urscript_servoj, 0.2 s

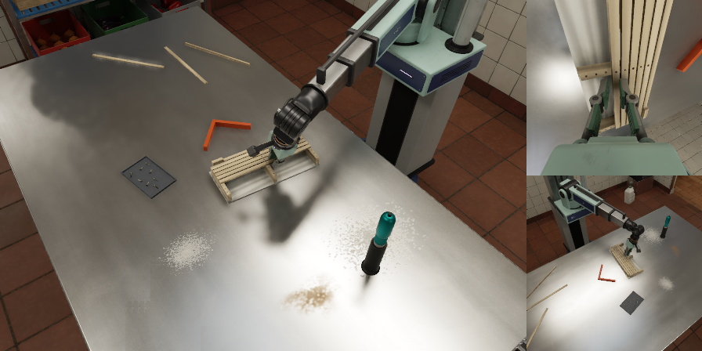R joints -17 84 95 100 -18 -93 -155, 660 116 52, -5 -35 -94, -11 -93 35, 17. Torso joints 605. Base. Camera 1202 821 987, -38 -54 -75, -82 58 0
servoj([-0.3016, 1.4634, 0.095, 0.100, -0.3220, -1.6244, -2.7113])
rq_move(210)
set_torso([0.605])
set_base([0.000, 0.000, 0.0000])

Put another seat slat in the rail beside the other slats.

servoj([-0.3013, 1.4667, 0.095, 0.099, -0.3209, -1.6268, -2.7124])
rq_move(211)
